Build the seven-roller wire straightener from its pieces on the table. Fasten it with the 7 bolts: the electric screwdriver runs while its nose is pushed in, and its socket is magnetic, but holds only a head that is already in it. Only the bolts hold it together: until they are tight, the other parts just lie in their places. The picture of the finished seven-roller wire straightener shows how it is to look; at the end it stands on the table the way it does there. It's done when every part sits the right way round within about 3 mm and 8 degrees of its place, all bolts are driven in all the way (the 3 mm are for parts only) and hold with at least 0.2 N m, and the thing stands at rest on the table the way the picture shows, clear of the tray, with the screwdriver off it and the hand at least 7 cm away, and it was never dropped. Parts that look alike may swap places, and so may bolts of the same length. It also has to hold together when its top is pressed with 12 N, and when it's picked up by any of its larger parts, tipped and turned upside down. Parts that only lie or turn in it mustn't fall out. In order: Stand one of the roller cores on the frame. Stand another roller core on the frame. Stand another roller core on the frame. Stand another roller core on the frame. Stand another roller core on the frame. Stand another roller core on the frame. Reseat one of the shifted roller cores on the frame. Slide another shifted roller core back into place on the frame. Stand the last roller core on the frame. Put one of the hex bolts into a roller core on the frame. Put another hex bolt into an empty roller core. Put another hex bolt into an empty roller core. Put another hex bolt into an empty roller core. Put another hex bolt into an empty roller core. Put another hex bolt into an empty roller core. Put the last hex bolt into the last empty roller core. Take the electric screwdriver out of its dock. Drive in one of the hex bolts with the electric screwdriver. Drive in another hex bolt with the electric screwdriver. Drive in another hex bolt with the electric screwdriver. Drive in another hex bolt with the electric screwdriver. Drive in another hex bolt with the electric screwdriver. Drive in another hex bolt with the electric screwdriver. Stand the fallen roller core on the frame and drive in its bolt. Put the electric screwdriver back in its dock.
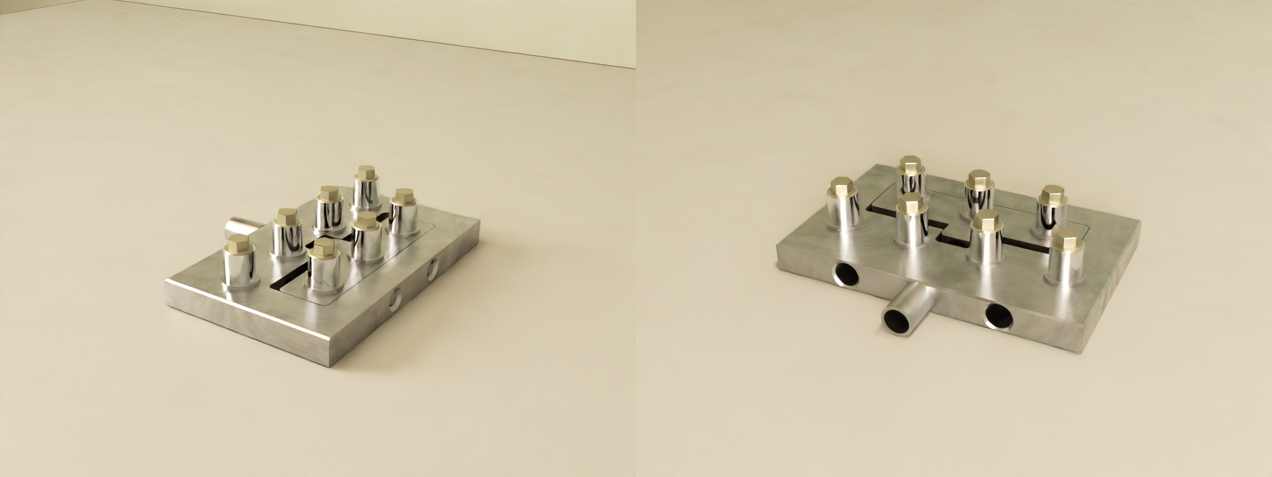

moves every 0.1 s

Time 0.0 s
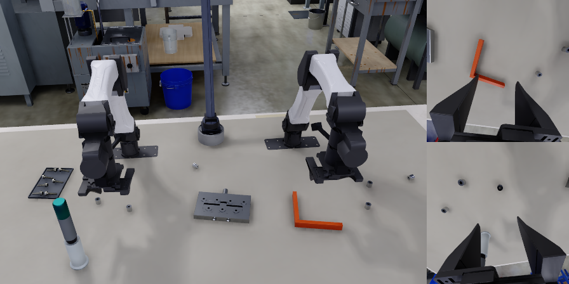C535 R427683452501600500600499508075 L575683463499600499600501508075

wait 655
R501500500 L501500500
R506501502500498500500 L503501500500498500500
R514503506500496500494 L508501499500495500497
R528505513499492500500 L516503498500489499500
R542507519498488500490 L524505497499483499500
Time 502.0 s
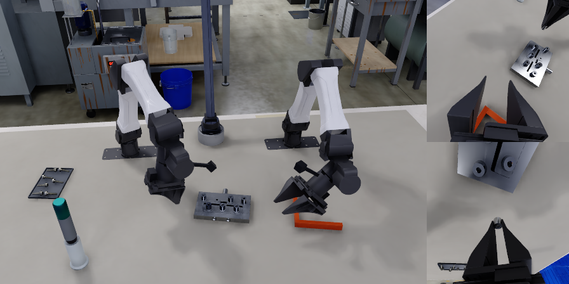C535 R470699459482598495548504412015 L541692443429565473465500594045

R565494519502502502500
R562496523502502502500
R557498525
R545504523502503502500
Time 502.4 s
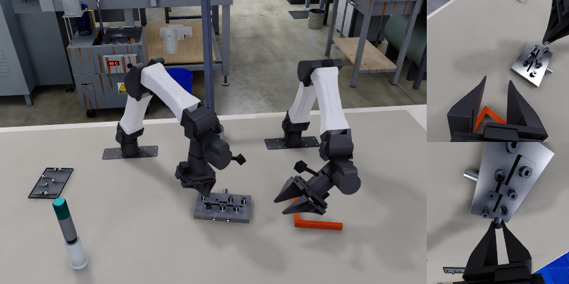C535 R490698464482598494550504414015 L541692443429565473465500594045

R532510519502503502500
R517513513
R508513508
R504510503
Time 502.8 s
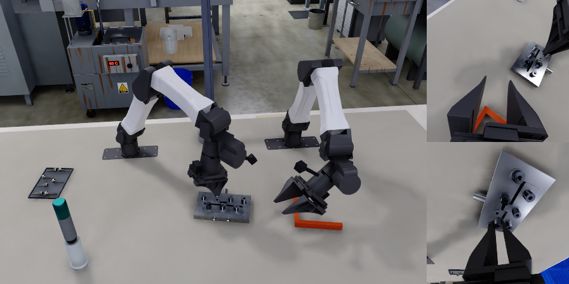C535 R496701468480598495549506413015 L541692443429565473465500594045

hold
hold
hold
hold
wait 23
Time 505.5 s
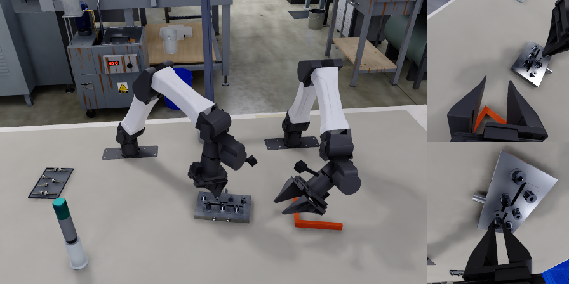C535 R497702468480598495548506413015 L541692443429565473465500594045

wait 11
R501502500
hold
hold
hold
hold
hold
hold
hold
R501503500
R502505500
R502508500
R503510500
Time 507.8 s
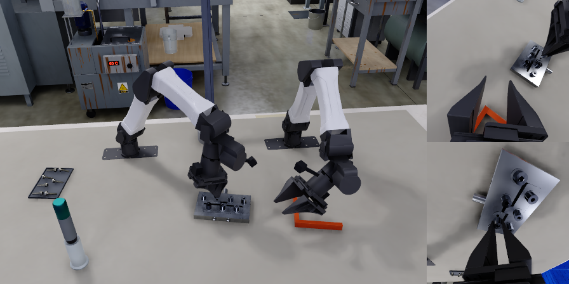C535 R496703468479598496548506413015 L541692443429565473465500594045

R503511500
R503510500
R502509500
R502508500
